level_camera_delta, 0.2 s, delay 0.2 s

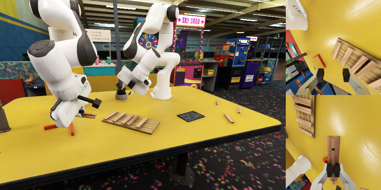R -251 245 526, 8 89 44, -16 45 -88, 5. L -94 236 822, -59 80 8, 79 60 -12, 38. Camera 401, 0 30 95, 100 -1 0

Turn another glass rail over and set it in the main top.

R546481549540540485495 L535477479503479543500
